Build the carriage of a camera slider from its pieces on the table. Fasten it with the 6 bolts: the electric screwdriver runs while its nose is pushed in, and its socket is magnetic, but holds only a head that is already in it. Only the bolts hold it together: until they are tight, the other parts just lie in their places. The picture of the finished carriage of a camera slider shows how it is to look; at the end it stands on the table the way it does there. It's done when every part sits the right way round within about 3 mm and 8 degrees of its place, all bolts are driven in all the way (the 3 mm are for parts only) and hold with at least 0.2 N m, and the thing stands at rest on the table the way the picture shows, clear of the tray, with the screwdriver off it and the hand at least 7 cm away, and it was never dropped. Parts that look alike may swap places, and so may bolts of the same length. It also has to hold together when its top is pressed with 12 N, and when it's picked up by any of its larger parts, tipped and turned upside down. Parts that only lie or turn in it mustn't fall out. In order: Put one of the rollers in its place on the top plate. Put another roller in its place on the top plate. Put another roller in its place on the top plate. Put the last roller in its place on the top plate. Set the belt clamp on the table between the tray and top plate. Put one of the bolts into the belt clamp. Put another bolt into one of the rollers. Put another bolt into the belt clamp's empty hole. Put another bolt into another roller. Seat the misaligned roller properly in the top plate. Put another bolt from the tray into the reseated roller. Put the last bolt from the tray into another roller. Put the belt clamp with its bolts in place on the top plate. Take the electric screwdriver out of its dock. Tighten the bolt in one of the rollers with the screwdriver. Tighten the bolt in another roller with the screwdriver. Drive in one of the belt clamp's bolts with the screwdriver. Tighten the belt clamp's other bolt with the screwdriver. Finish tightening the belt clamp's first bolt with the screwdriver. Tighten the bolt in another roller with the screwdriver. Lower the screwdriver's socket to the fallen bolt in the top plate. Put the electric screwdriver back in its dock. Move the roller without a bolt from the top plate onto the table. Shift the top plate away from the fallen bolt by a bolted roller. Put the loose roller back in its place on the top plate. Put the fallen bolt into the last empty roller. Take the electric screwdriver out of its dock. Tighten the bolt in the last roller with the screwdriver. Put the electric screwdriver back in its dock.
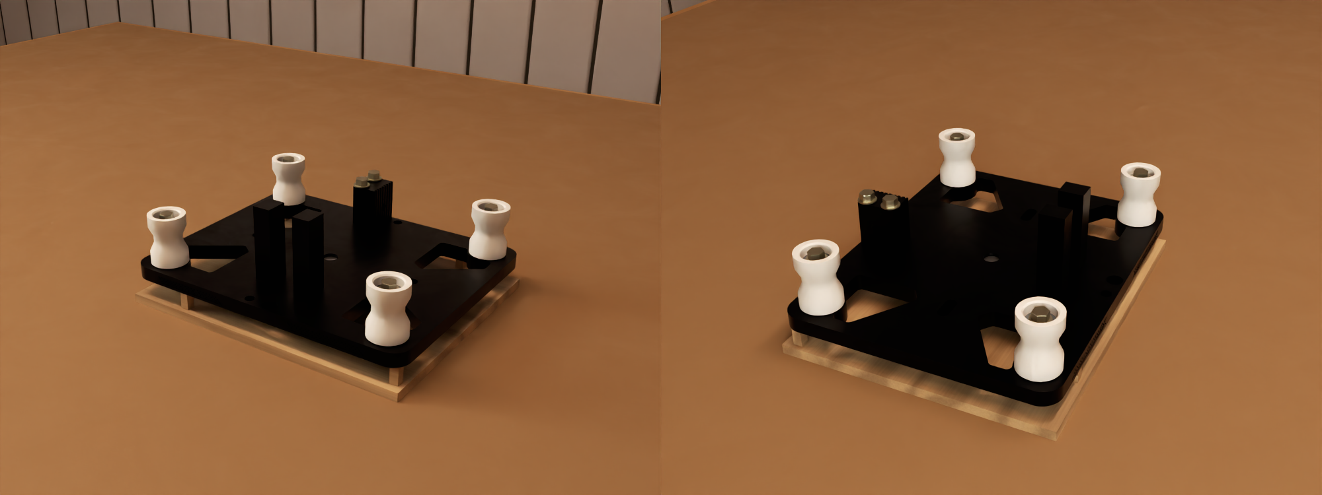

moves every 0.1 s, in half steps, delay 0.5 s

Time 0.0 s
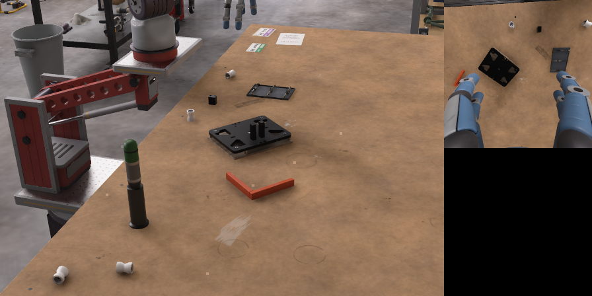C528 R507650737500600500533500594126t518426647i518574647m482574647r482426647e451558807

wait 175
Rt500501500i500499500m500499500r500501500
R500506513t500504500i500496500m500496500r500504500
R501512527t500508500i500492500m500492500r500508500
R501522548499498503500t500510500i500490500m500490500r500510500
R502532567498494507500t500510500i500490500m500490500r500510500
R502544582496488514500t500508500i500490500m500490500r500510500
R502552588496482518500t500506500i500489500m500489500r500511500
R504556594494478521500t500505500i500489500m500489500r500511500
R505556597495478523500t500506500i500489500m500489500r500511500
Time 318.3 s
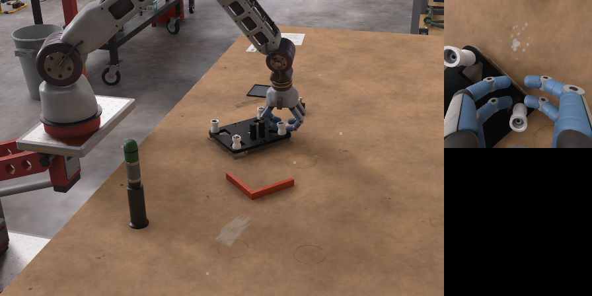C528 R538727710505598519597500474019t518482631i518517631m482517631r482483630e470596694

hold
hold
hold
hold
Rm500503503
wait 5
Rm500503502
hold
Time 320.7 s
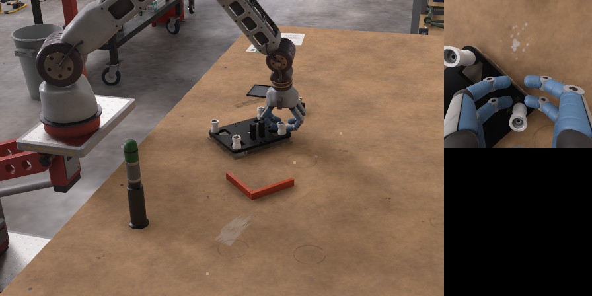C528 R538727710505598519597500475019t518482631i518517631m482518631r482483630e470596694

R501458502
R500472500
R500486500
hold
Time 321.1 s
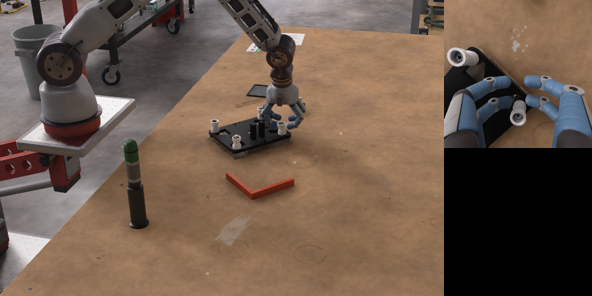C528 R538723710505598520597500474019t518482631i518517631m482520632r482483630e468594694

hold
R500500500
hold
hold
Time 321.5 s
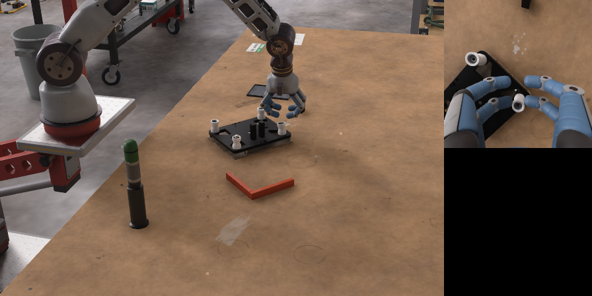C528 R538716710505598520597500474019t518482631i518517631m482518631r482483630e465590694

hold
Rt500499501i500501501m500501501r500499501
Rt500490509i500511509m500510509r500489509
Rt500473516i500530517m500530517r500470517
Rt500453515i500547515m500546515r500453515
Rt500456507i500542508m500542508r500458508
Rt500473501
Rt500487498i500515498m500515498r500485498
hold
Rm500504499
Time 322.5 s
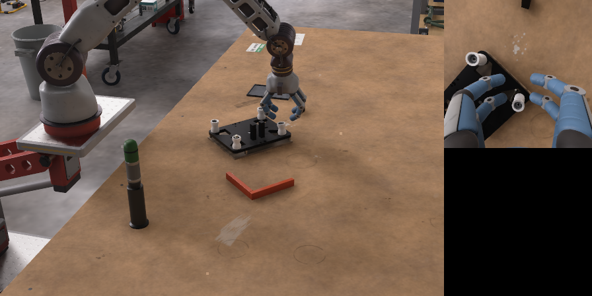C528 R538716710505598520597500475071t518457647i518543647m482544647r482457647e466590694

hold
hold
hold
hold
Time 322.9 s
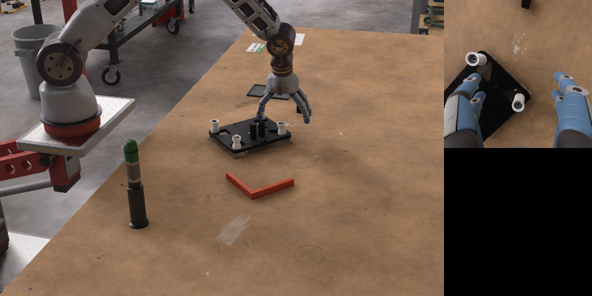C528 R538716710505598520597500475126t518427647i518573647m482573647r482427647e466590694

R500496500t500503500i500497500m500498500r500503500
R499484498t500506500i500494500m500494500r500506500
R499474496500504500500t500509500i500491500m500491500r500509500
R496474493497516503500t500510500i500490500m500490500r500510500
R493480492495526504500t500509500i500489500m500490500r500511500
R492486490493530504500t500507500i500489500m500490500r500511500
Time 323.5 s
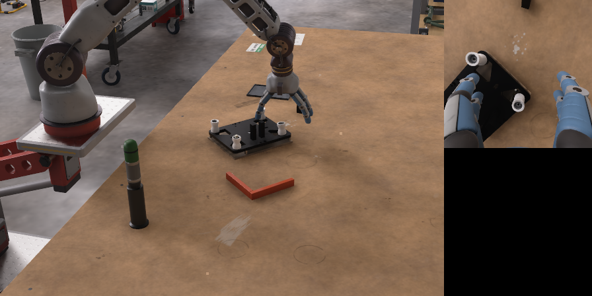C528 R538716710505598520597500475126t518427647i518574647m482573647r482426647e465590694

R492488490495530504500t500505500i500490500m500490500r500511500
R492490488496528506500t500505500i500490500m500490500r500511500
R490492489494528506500t500506500i500489500m500490500r500511500
R492494488493530504500t500507500i500489500m500490500r500511500
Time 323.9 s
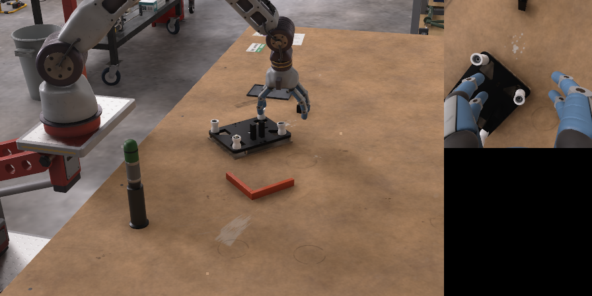C528 R537712709505598517594501465107t518439647i518562647m482562647r482438647e463587693

R492494488493530504500t500508500i500489500m500489500r500511500
R493494485493530504500t500508500i500489500m500489500r500512500
R494496487494530506500t500508500i500489500m500489500r500512500
R494496487495530504500t500509500i500488500m500489500r500512500
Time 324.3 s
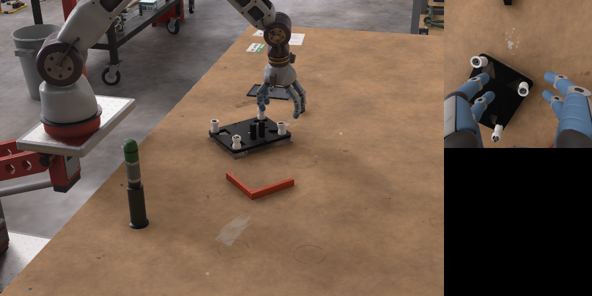C528 R535709706505599513584503446088t518445647i518550647m482550647r482451647e461585694

R493500485495528504500t500508500i500494500m500489500r500505500
R494500487493528504500t500509500i500494500m500494500r500505500
R496502489494530506500t500510500i500496500m500495500r500503500
R495504491494530506500i500498499m500498499r500502499
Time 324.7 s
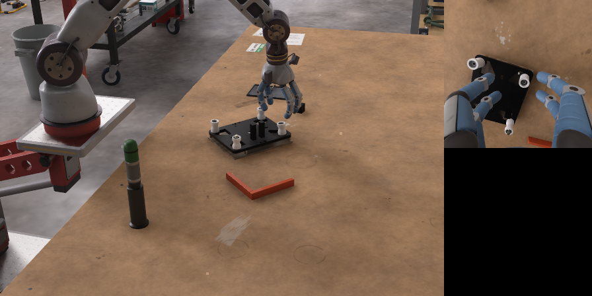C528 R534708704504600507571502429065t518455647i518537647m482538647r482465647e459584694

R494510489495526504500t500508498i500486496m500486496r500514496
R495522491497516503500t500516495i500474491m500474491r500526491
R497526492t500521493i500469488m500470488r500530488
R501520496t500499502i500509503m500510503r500490503
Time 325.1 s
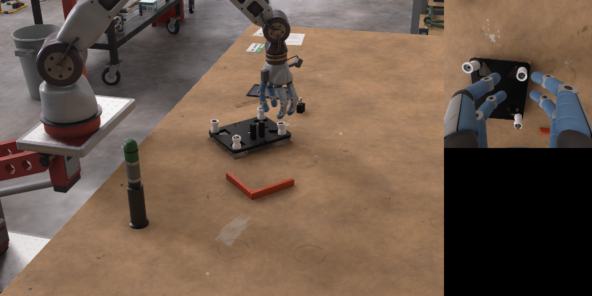C528 R532708701502600502554501416047t518466647i518529647m482528647r482472647e459584694

R500506500t500491504r500480507
hold
Rt500495501m500509502
hold
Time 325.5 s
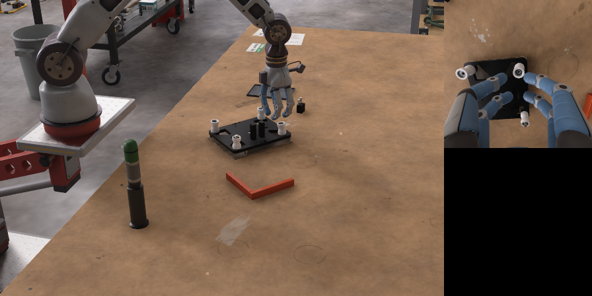C528 R531712699499600500543500410008t518483643i518507640m482507640r482493640e461586694

hold
hold
hold
hold
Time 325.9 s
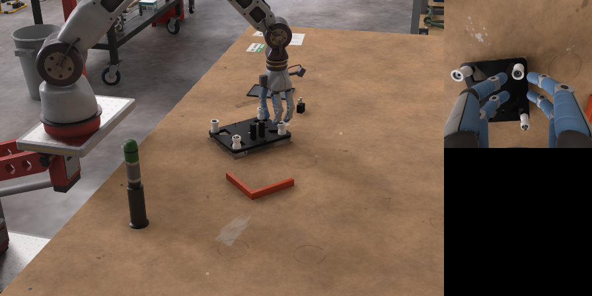C528 R531713699499600500543500410035t518474647i518526647m482526647r482474647e462586694

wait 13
R500502500
R500512500
R499522498
R499532498
R497532497
R499532496
R499524496
hold
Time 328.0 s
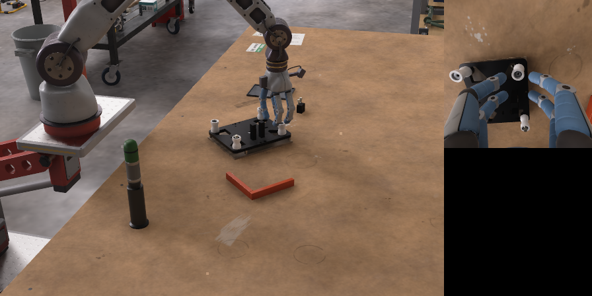C528 R531715699499600500543500410036t518474647i518526647m482526647r482474647e463587694

R500504500
Rt500501500i500499500m500499500r500501500
Rt500504500i500496500m500496500r500504500
Rt500508500i500492500m500492500r500508500
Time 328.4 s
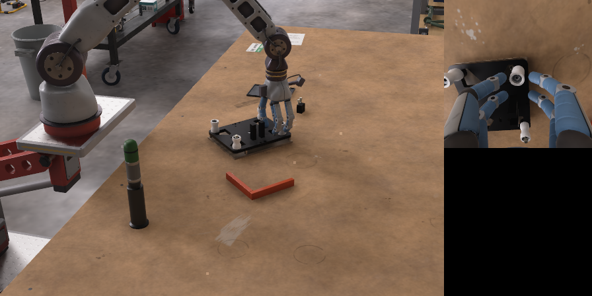C528 R531721698499600500543500410036t518474647i518526647m482526647r482474647e466590694

Rt500510500i500490500m500490500r500511500
Rt500508500r500508500
Rt500504499i500493498m500493498r500507498
Rt500507497i500489496m500489496r500510496
Rt500510495i500484493m500486494r500513494
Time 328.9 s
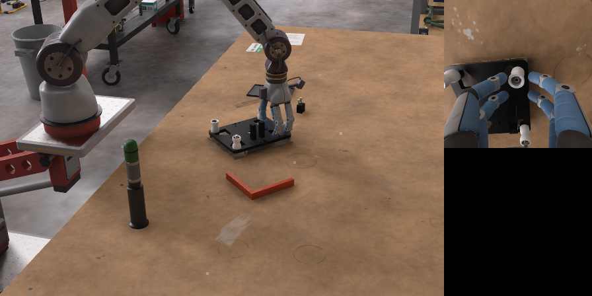C528 R531722698499600500543500410030t518477647i518523647m482523647r482477647e466591694

Rt500510496
Rt500510496i500485494r500507497
Rt500510497
hold
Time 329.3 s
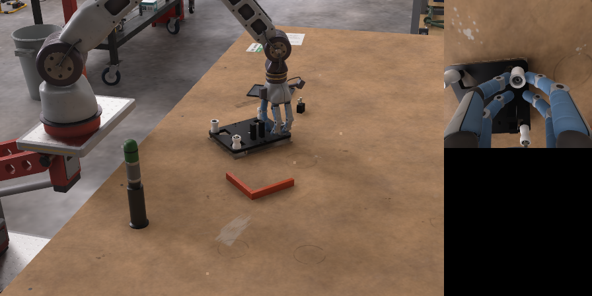C528 R531722698499600500543500410017t518483646i518517646m482513645r482487645e466591694

hold
hold
hold
hold
hold
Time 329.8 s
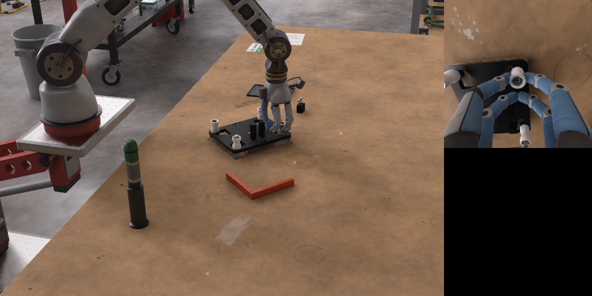C528 R531722698499600500543500410015t518485646i518516646m482506643r482493642e466591694

hold
hold
Rt500510496
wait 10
R500494500
R501488502
R501488502
Ri500485495
hold
hold
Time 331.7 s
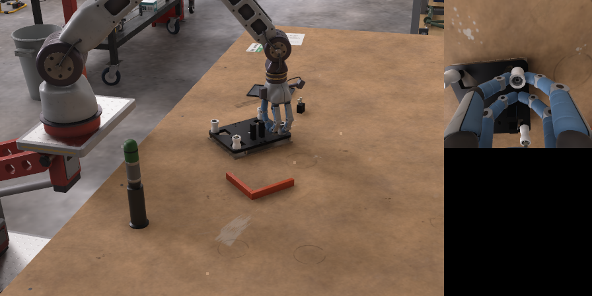C528 R531721698499600500543500410015t518485646i518516646m482506643r482493642e466591694

hold
hold
hold
hold
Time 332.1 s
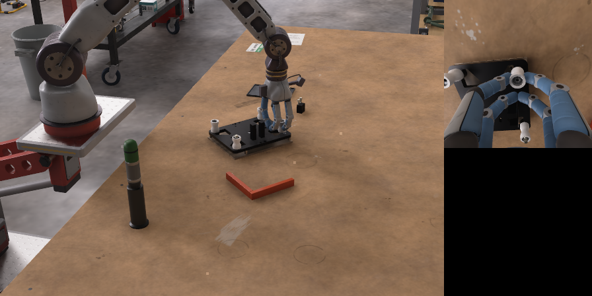C528 R531720698499600500543500410015t518485646i518516646m482506643r482493642e465590694

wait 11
R504500501499500503500
R512502498494500508500
R516504499491500511500
R510506499
R504506499
R499508498
hold
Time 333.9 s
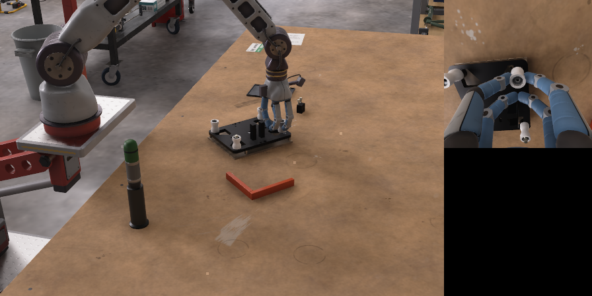C528 R532720698498600499543500410015t518485646i518516647m482506643r482493642e466591694

hold
R500500500
hold
hold
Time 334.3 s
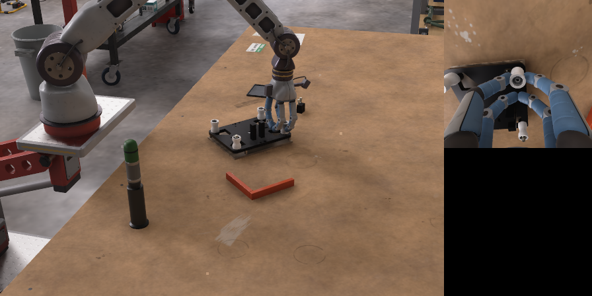C528 R534721698494600496543499410015t518485646i518516647m482506643r482493642e468594695

hold
hold
hold
hold
hold
hold
hold
hold
hold
hold
hold
hold
hold
hold
hold
hold
hold
hold
hold
Ri500484494
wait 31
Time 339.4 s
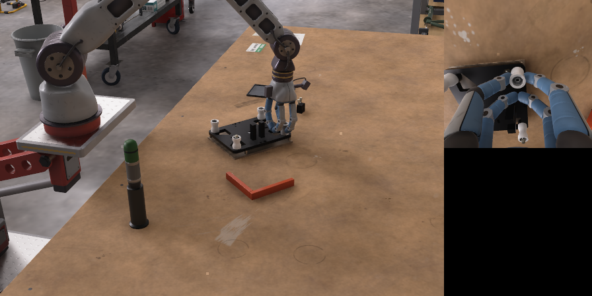C528 R533722698494600496543499410016t518484646i518516647m482506643r482493642e468594695

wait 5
Rt500509496i500485494
Rt500504498i500493497m500498499r500502499
Rt500499500i500500501m500501500r500499500
Ri500501500
Ri500501500m500501500r500499500
R500502500t500499500i500501499m500501500r500499500
Ri500501500m500502500r500498500
Rt500494500i500505500m500507501r500493501
Rt500491500i500508500m500514502r500487502
Rm500515503r500486503
Rt500496500m500512503r500488503
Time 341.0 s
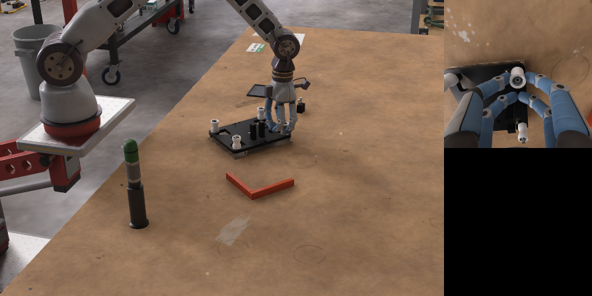C528 R533722698494600496543499410019t518483646i518518647m482508643r482492643e468594695

Rm500507502
Rm500504501r500496501
R500490500
R500474500
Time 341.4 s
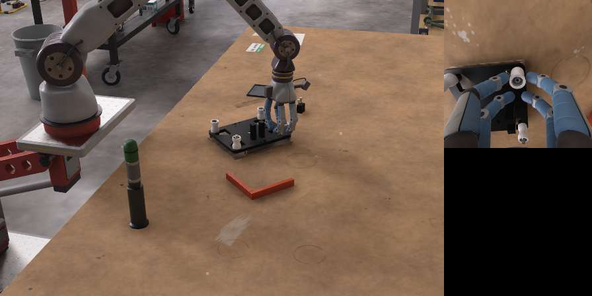C528 R533722698494600496543499410033t518475647i518524647m482519645r482481644e468594695

R500460500r500499500
R501454502
R501462502
hold
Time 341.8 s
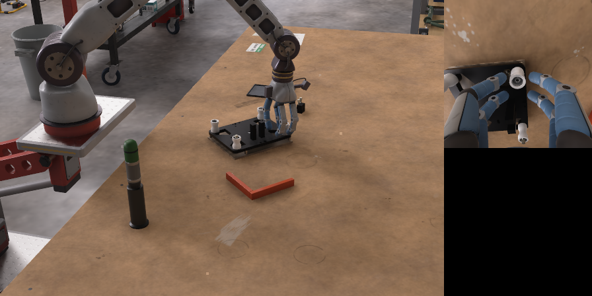C528 R533721698494600496543499410036t518474647i518526647m482526646r482474646e468594695

hold
hold
hold
hold
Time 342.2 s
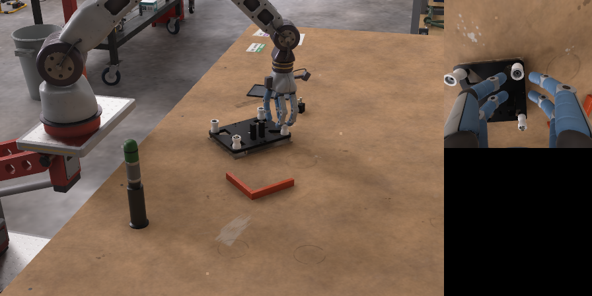C528 R533713698494600496543499410036t518474647i518526647m482526646r482474646e465589695

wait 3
Rt500499501i500502501m500502501r500499501
Rt500489503i500511503m500511503r500489503
Rt500475504i500527504m500528504r500473504
Rt500460501i500539501m500539501r500464501
Rt500466498i500537497m500537497r500463497
Rm500524496r500475496
Rt500488497i500512497m500512497
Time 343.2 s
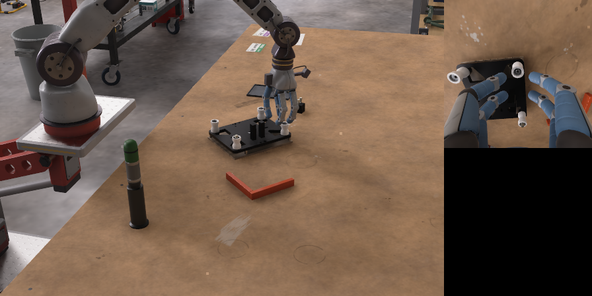C528 R533713698494600496543499410041t518471648i518529648m482529648r482471648e465589695

hold
hold
hold
Rt500502500
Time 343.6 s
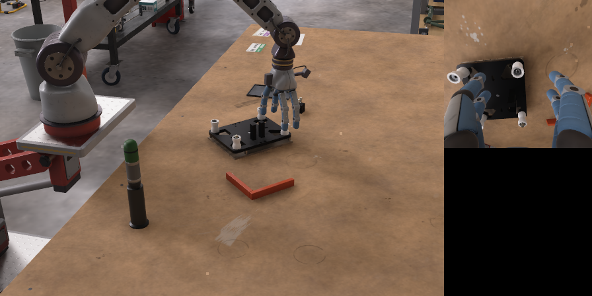C528 R533713698494600496543499410122t518431648i518570648m482570648r482431648e465589695

Rt500502500
hold
hold
hold
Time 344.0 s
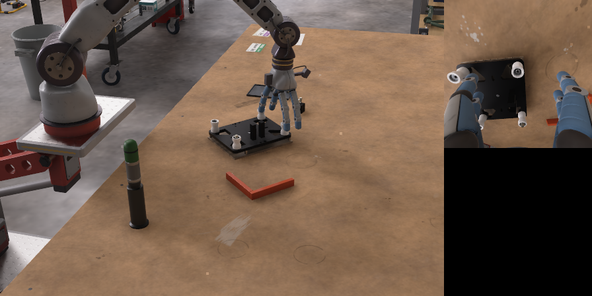C528 R533713698494600496543499410126t518426647i518574647m482574647r482427647e465589695

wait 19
R501500502t500501500i500499500m500499500r500501500
R502494512500498500500t500504500i500495500m500496500r500504500
R505488526500496500500t500508500i500492500m500492500r500507500
R506490542500484500500t500510500i500490500m500490500r500510500
R505500553500470500500t500510499i500490499m500490499r500510499
R505506551501462502500t500508499i500490499m500490499r500510499
R504504543499462503500t500506499i500490499m500490499r500510499
R504504537499462503500t500505500i500490500m500490500r500510500
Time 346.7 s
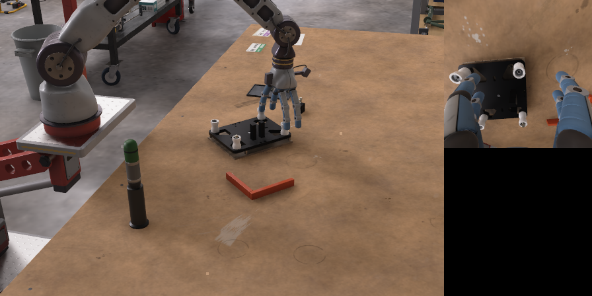C528 R534711701494600496544499410123t518430647i518569647m482570647r482431647e464589696

R499504536499462504500t500506500i500489500m500489500r500511500
R500504532499460504500t500507501i500488498m500488498r500512498
R502504531499460504500t500508500i500488493m500488493r500512493
R502504531501462504500t500508500i500488489m500488489r500512489
